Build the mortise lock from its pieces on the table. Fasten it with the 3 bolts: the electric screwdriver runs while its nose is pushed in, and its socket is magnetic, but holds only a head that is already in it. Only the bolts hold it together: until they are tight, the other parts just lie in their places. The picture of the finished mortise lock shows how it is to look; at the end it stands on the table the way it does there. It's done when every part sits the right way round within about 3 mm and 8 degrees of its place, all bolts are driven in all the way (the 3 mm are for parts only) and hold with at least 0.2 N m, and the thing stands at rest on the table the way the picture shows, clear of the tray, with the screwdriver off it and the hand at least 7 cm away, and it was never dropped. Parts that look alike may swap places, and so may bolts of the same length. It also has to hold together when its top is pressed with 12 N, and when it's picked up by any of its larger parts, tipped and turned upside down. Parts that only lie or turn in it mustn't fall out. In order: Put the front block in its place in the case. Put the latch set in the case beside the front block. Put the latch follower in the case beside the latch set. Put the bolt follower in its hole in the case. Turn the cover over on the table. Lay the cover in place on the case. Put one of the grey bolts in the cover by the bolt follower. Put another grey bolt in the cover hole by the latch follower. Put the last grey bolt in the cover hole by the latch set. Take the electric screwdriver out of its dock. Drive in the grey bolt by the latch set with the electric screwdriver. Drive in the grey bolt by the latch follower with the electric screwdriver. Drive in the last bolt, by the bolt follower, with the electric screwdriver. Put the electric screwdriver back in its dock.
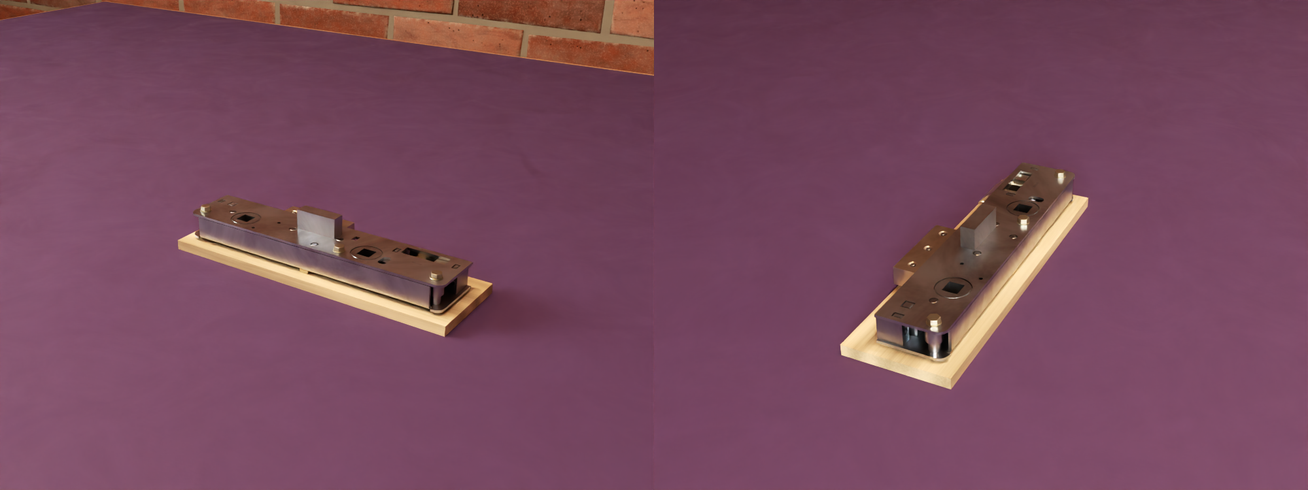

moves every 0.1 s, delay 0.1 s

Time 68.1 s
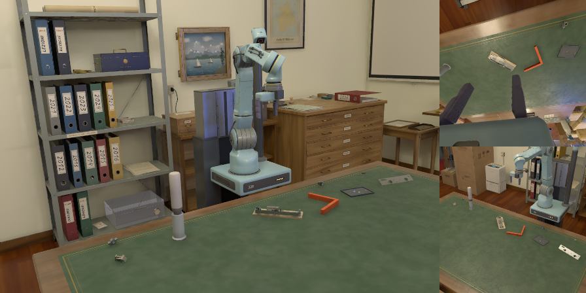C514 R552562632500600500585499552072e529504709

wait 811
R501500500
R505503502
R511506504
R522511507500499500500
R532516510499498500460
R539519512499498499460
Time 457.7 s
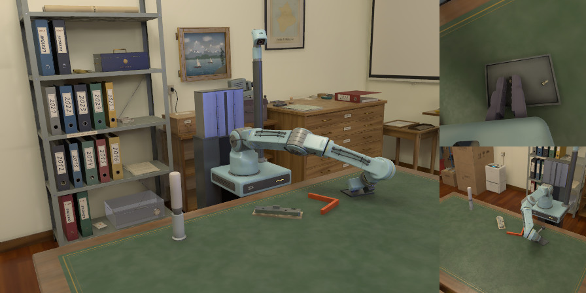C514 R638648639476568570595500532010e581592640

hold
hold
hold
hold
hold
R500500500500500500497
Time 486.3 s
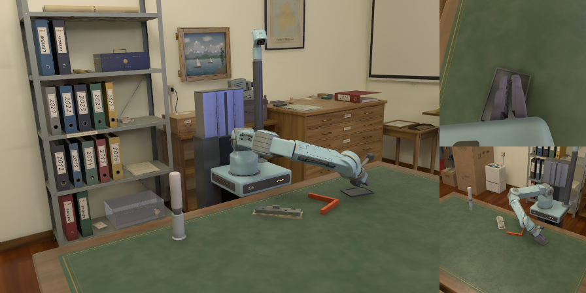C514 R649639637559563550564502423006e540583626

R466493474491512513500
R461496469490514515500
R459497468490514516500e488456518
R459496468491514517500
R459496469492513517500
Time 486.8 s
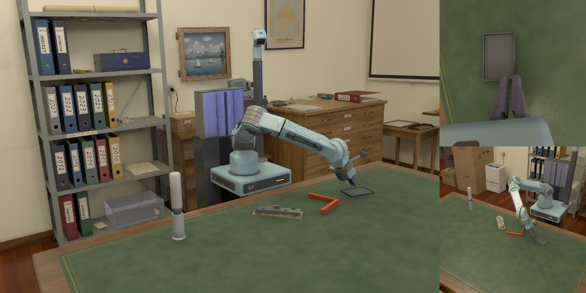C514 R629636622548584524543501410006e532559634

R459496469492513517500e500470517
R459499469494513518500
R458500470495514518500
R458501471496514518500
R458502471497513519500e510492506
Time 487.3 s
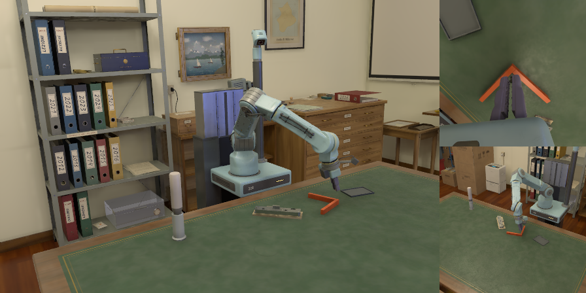C514 R606634605521598504518500402006e534546643

R458503470498513519500
R458503471499513519500
R457503471500514520500
R458503472501514519500e513514493
R462505475501512517500
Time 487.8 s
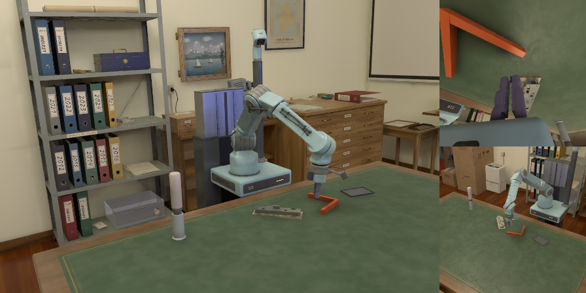C514 R579635588483598502489500401006e540549642

R466507478501510516500
R475510484501508512500
R484512490500505508500
R493510495500502504500
R499508498
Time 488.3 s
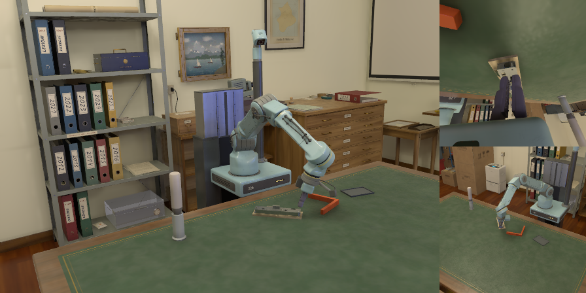C514 R567640580466594506477498403006e545556638

R500504500
hold
hold
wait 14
R500501500
R500502500
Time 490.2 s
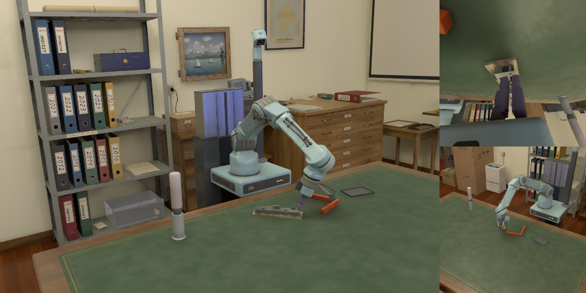C514 R567641580465594506477498403006e545557638

R501503500
hold
R500502500
R499502500
R500503500
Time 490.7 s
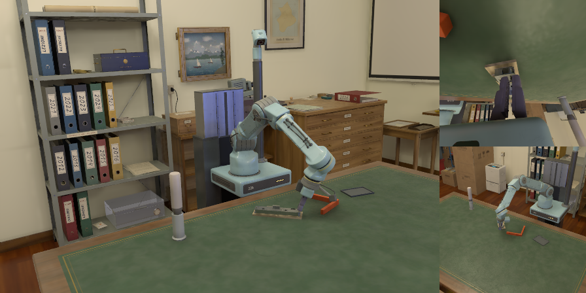C514 R568642580465594506477498403006e545557637

R500503500
R500500500
hold
hold
hold
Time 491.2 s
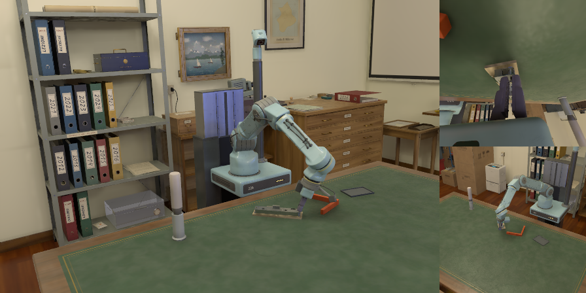C514 R567642580465594506477498403006e545557637

hold
hold
hold
hold
hold
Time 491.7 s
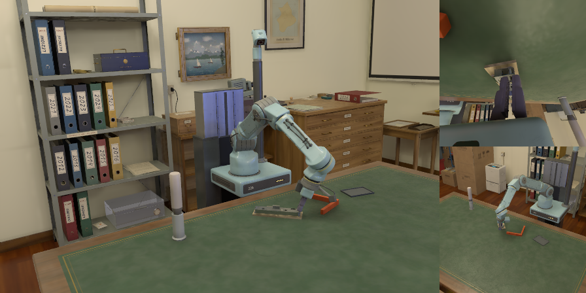C514 R567642580465594506477498403006e545557637

hold
hold
hold
hold
hold
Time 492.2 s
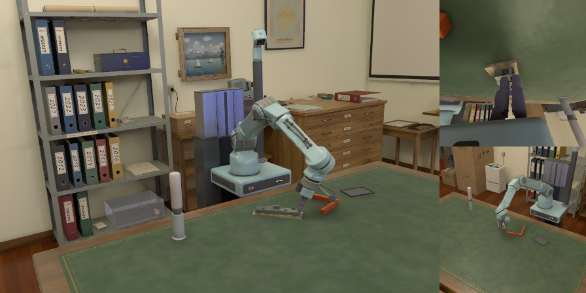C514 R567642580465594506477498403006e545557637

hold
hold
hold
hold
hold
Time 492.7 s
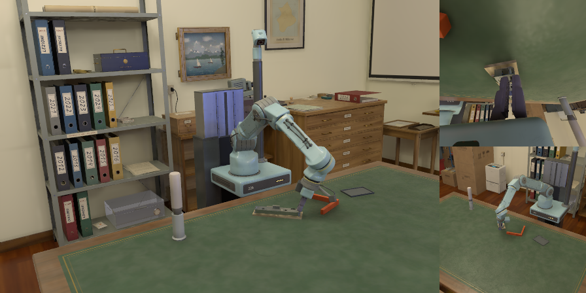C514 R568642580465594506477498403006e545557637

R500501500
hold
hold
hold
hold
hold
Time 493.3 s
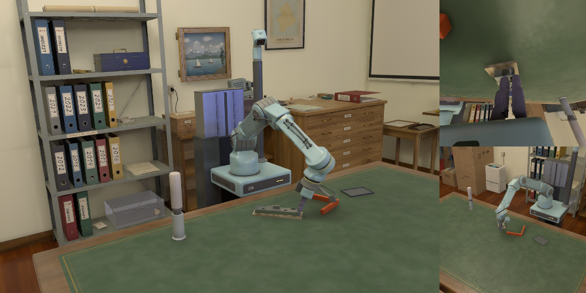C514 R568643580465594506477498403006e545558637

hold
hold
hold
R500501500
R500502500
R500503500
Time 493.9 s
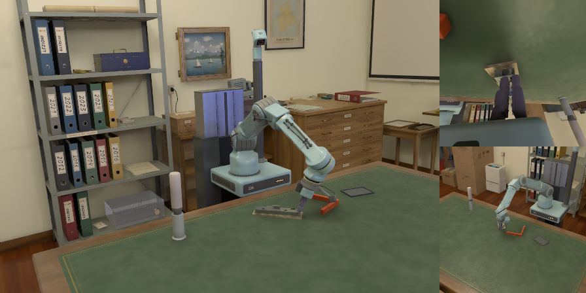C514 R568643580465594506477498403006e545558637

hold
R500501500
hold
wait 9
R499501499500500500505
R499501498
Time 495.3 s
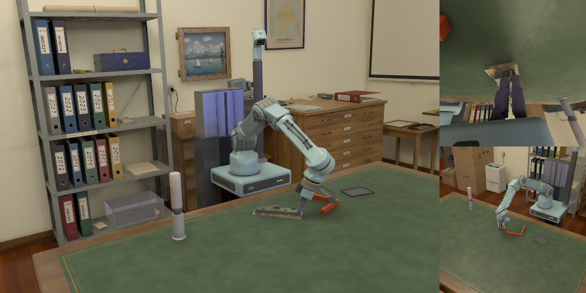C514 R567644580465594506477498403011e545558637

hold
R500501499
hold
hold
hold
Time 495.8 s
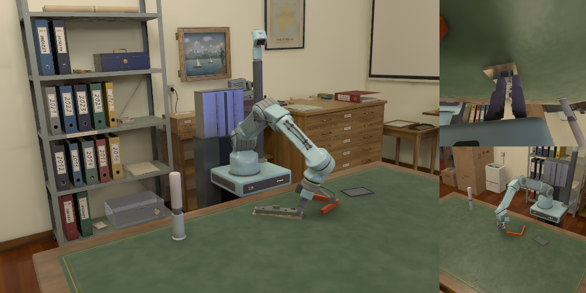C514 R567644579465594507477498403011e545559637

hold
hold
hold
hold
hold
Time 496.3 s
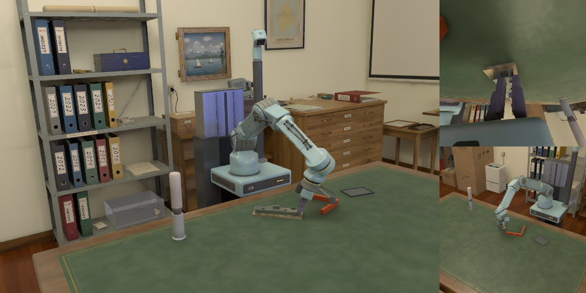C514 R567644579465594507477498403011e545559637

hold
hold
hold
hold
hold
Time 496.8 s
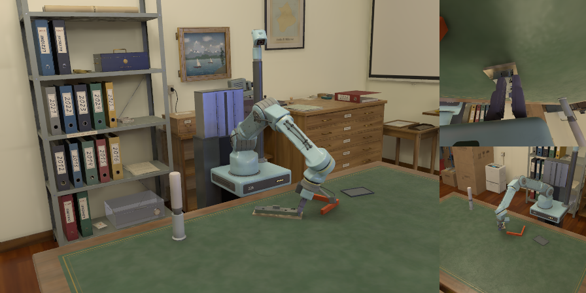C514 R567644579465594507477498403011e545558637

hold
hold
hold
hold
hold
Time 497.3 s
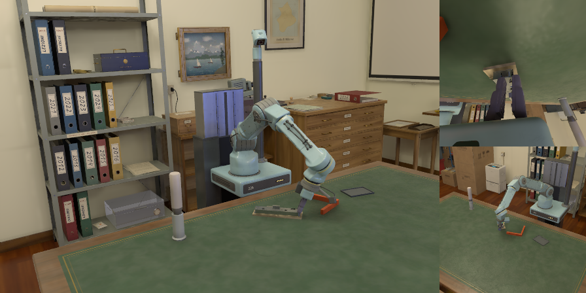C514 R567644579465594507477498403011e545558637

hold
hold
hold
hold
hold
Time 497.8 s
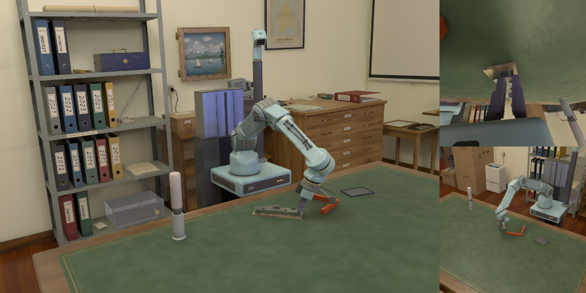C514 R567644579465594507477498403011e545558637

hold
hold
hold
hold
hold
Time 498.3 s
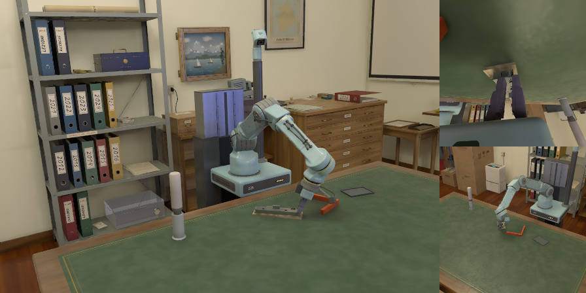C514 R567644579465594507477498403011e545558637

hold
hold
hold
hold
hold
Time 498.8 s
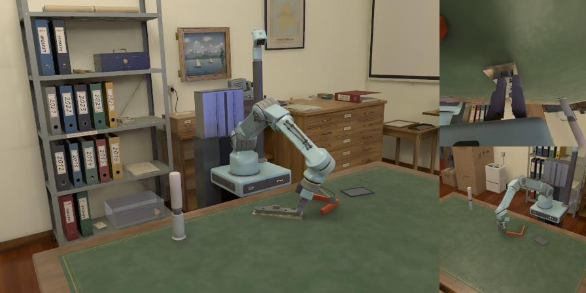C514 R567644579465594507477498403011e545558637

hold
hold
hold
hold
hold
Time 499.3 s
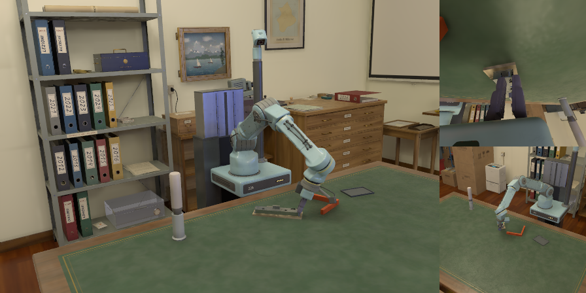C514 R567644579465594507477498403011e545558637

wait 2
R500500500
R500498500
R500496500
R500492500
R500489500
R500488500
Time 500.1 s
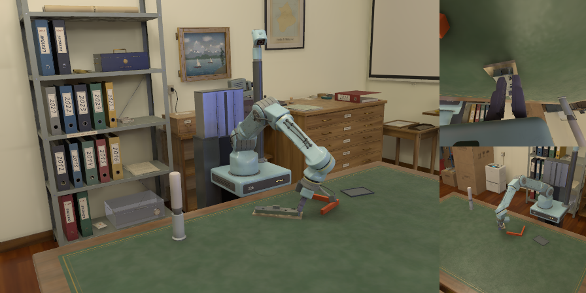C514 R567641580465594507477498403011e545557638

R500489500
R500491500
R500495500
R500498500
hold
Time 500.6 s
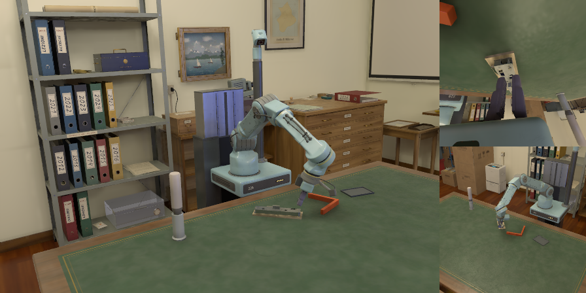C514 R567637580465594507477498403011e545555639

hold
hold
hold
B500494500
B500483500
B500469500
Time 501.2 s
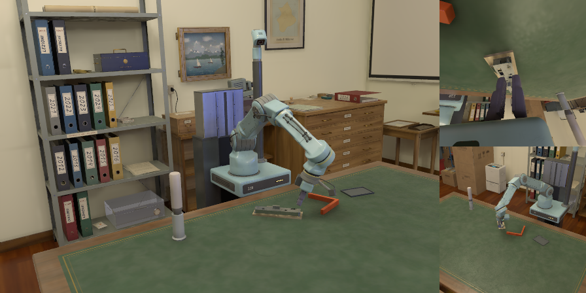C514 R563636577465594506477498403011e543555637

B500457500
B501449500
B501443500
B500441500
B500442500
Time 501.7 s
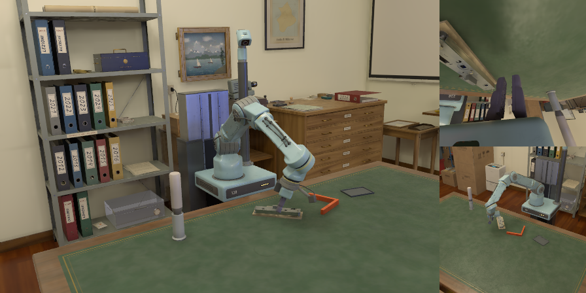C514 R541636563465594506477498403011e519555622

B500446500
B500452500
B500461500
R501500500 B500473500
B500486500
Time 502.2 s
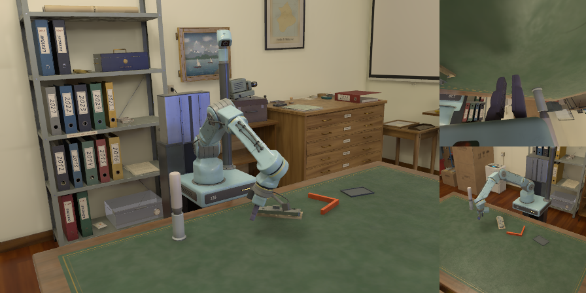C514 R519636550466594507477498403011e498555610

hold
hold
hold
hold
hold
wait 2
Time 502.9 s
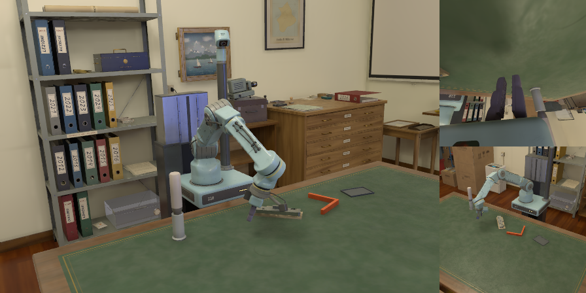C514 R520636550465594506477498403011e498555610

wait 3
R499498500500499500500
R496494499500497499500
R490487499500493498500
R483477498500487496500
R478468498500483495535
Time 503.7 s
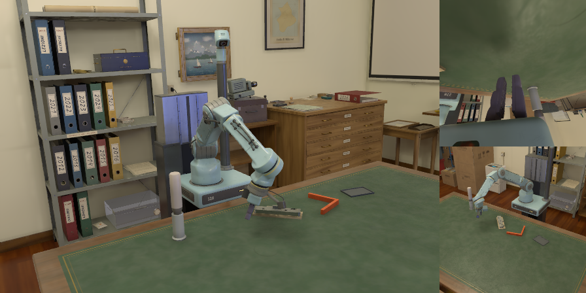C514 R515631549468595503488499401011e493549612

R474462498501480494500
R473460498501478494500
R471458498501478494500e467476518
R472459498502478494500
R471459497503478494500
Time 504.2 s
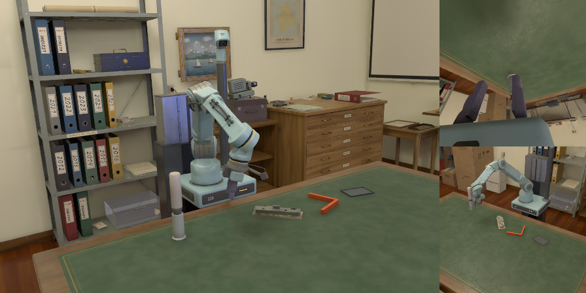C514 R500609548480598494529500404046e476535622

R473459498503478495500
R473459498503478495500
R472462499504478495500
R469464498504478495500e478497506
R466470498504478496500
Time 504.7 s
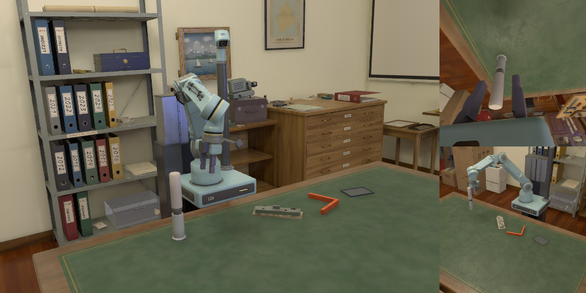C514 R485587548493600494566500425046e464530628

R461480498505479496500
R462491498505480497500
R466502498504483498500
R475510499503488498500
R485515499501494499500
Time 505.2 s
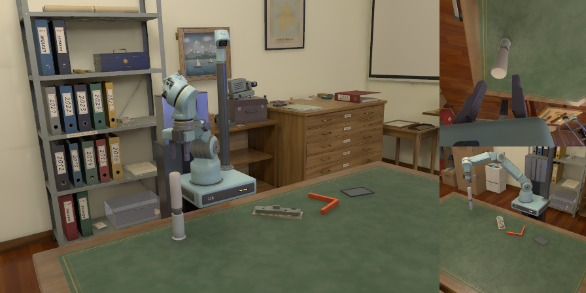C514 R467582547500600500586500449046e455533627

R493515500500497500500
R498511500
R499507500
hold
hold
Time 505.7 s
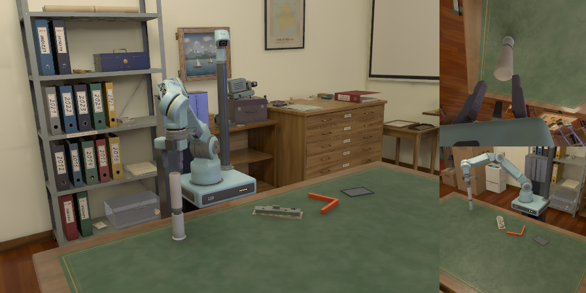C514 R464588547500600501588500453046e453534627

hold
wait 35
R500502499
R500504499
R500510499e495505498
R500516499
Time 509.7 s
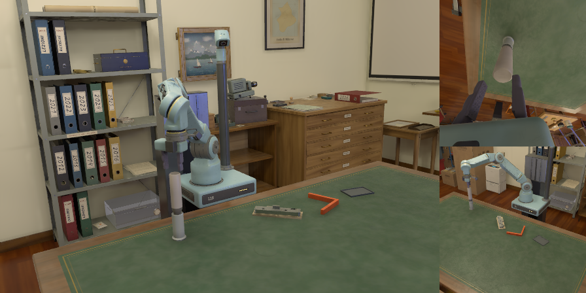C514 R464590546500600501588500453046e452535626

R499522499
R500525500
R499526500
R500523500
R500516500
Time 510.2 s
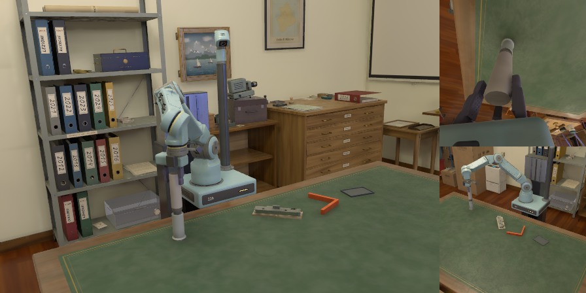C514 R464604546500600501588500453046e449538625

R500509500
R500504500
hold
hold
R500500500500500500481
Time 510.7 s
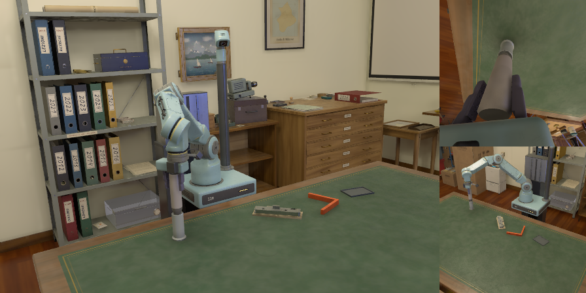C514 R464606546500600501588500453046e449539624

hold
hold
hold
R501500500
hold
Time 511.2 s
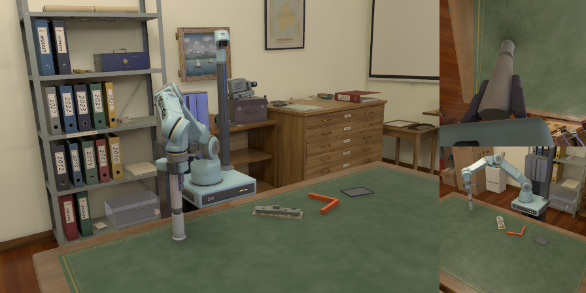C514 R464606546500600501588501453037e449539624

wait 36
R501498500
R501494500
R501487500
R501480500
R500472500
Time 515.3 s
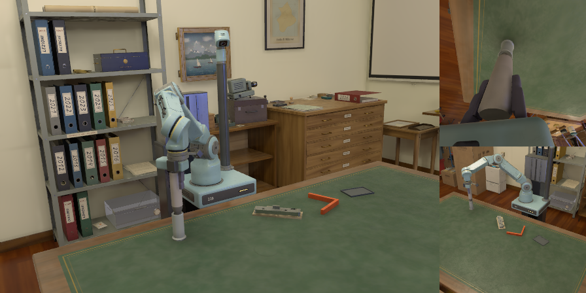C514 R464601546501600501588500453037e450537625

R500466500e504494504
R499464501
R500464501
R505466502
R512471503
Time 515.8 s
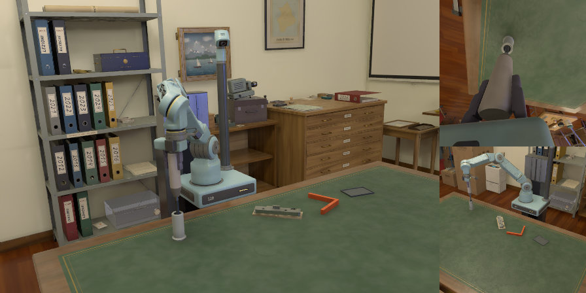C514 R465584546501600501588500453037e454534627

R521481506
R532490510
R541497513
R547501514e514492506
R548503515
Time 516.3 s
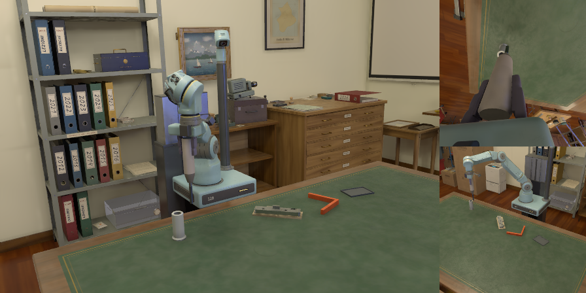C514 R481578551500600501588500453037e461529630

R547504515
R549503516
R550503516
R549503515
R548504515e518501497
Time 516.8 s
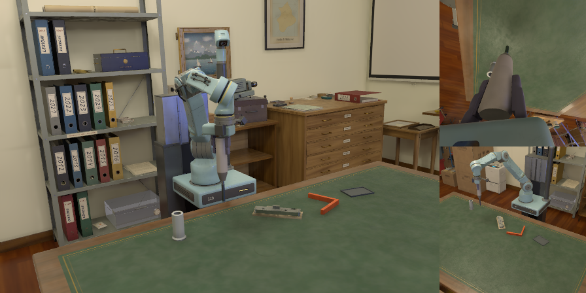C514 R511581560500600501588500453037e472526632

R548506516
R548508515
R548509515
R548510514
R547510514
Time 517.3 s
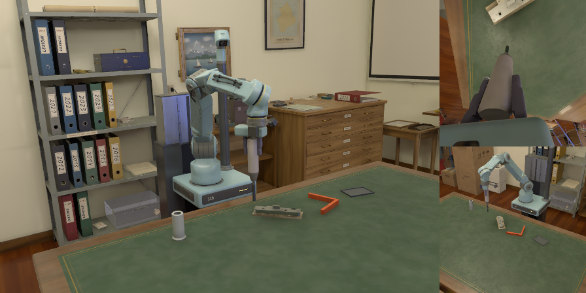C514 R535585568500600501588500453037e484528630

R548510515e525510493
R548510516
R546510515
R543509514
R537507512
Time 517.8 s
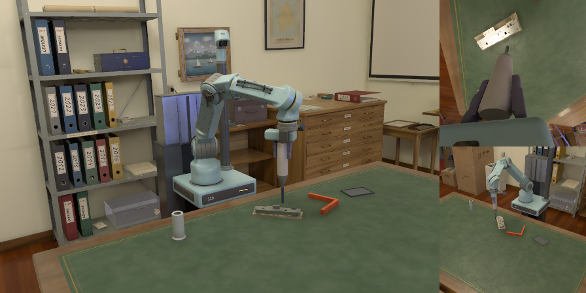C514 R563592576500600501588500453037e500534627

R524505509
R515502506
R506500502
hold
hold
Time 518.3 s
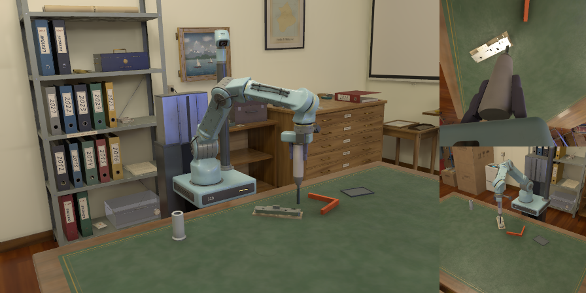C514 R571594579500600501588500453037e505536627

hold
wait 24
R500500499
R499502497
R499505497
R499507499
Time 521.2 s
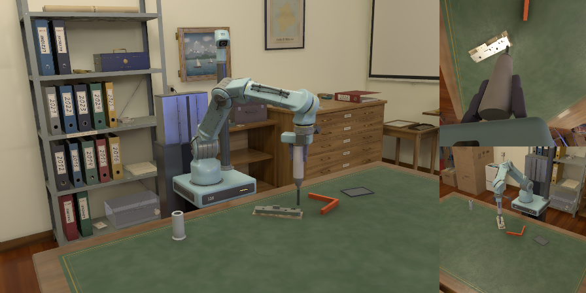C514 R571595578500600501588500453037e505537626

R500507500
R500505500
R499503500e497503496
R499502500
R499502500
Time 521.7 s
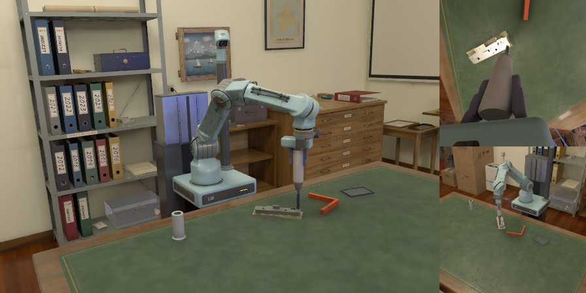C514 R570599578500600501588500453037e504538624

R501501501
R500500501
R500500500
R500500501
hold
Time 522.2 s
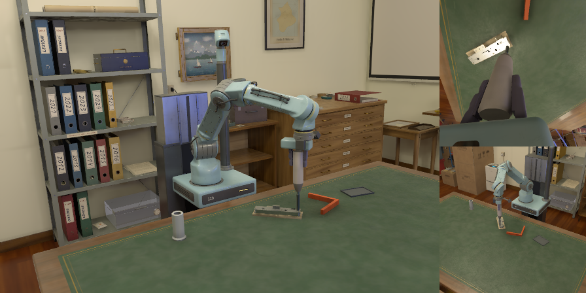C514 R571600578500600501588500453037e504539624

R501498501
R502498502
hold
hold
hold
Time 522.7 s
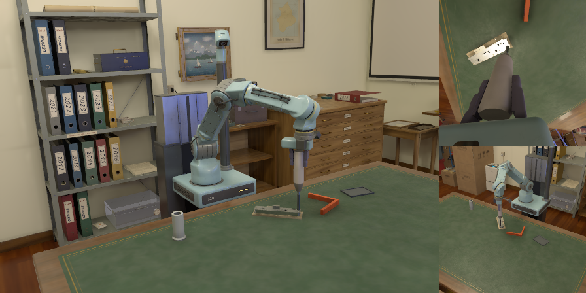C514 R571600578500600501588501453037e505539624

R499500500
R499501500
R500502500
R500503500
R500504500
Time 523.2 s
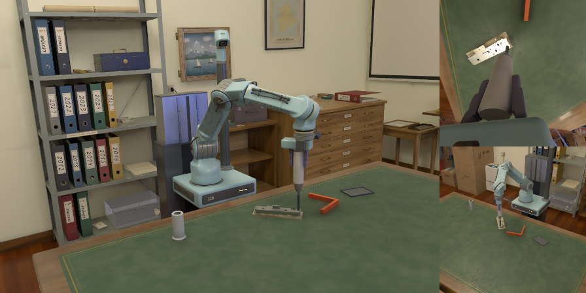C514 R571600578500600501588500453037e505539624

R500504500
R500505500
hold
R500504500
hold
